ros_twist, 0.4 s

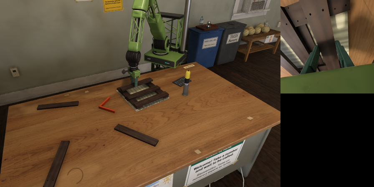R 717 99 62, 1 0 -100, -44 -90 0, 47. Base. Camera 1825 845 876, -70 -44 -56, -52 85 -1

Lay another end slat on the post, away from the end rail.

twist: {linear: {x: -0.004, y: -0.007, z: -0.047}, angular: {x: 0.00, y: 0.00, z: 0.00}}
gripper: {position: 0.037}
cmd_vel: {linear: {x: 0.000, y: 0.000}, angular: {z: 0.000}}
